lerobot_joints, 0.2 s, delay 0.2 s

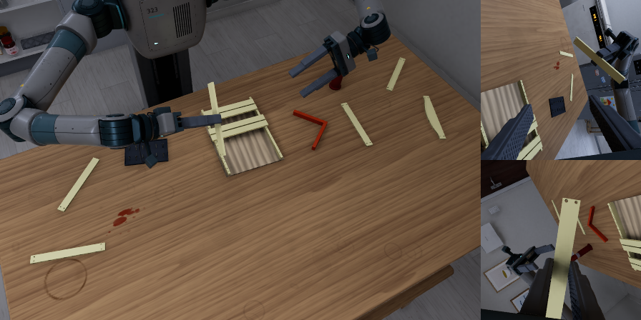R joints 84 47 -69 96 -42 54 -104, 631 -71 321, 1 95 -33, -62 -25 -75, 23. L joints 103 60 -94 91 -26 66 11, 609 215 313, -2 -90 -44, -17 -43 89, 84. Torso joints 579. Base. Camera 1269 -336 1133, -50 27 -82, 46 89 2
{"right_j1.pos": 83.9, "right_j2.pos": 47.1, "right_j3.pos": -69.0, "right_j4.pos": 96.1, "right_j5.pos": -41.9, "right_j6.pos": 54.3, "right_j7.pos": -103.8, "right_grip.pos": 18, "left_j1.pos": 103.0, "left_j2.pos": 59.8, "left_j3.pos": -94.4, "left_j4.pos": 91.4, "left_j5.pos": -25.5, "left_j6.pos": 66.3, "left_j7.pos": 11.4, "left_grip.pos": 66, "t1.pos": 579.0, "forward.pos": 0.0, "left.pos": 0.0, "turn_left.pos": 0.0}

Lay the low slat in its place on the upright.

{"right_j1.pos": 72.3, "right_j2.pos": 41.5, "right_j3.pos": -58.4, "right_j4.pos": 97.4, "right_j5.pos": -35.6, "right_j6.pos": 44.6, "right_j7.pos": -117.8, "right_grip.pos": 16, "left_j1.pos": 96.3, "left_j2.pos": 55.8, "left_j3.pos": -93.8, "left_j4.pos": 88.3, "left_j5.pos": -7.9, "left_j6.pos": 58.8, "left_j7.pos": 23.1, "left_grip.pos": 59, "t1.pos": 576.3, "forward.pos": 0.0, "left.pos": -0.1, "turn_left.pos": 0.0}
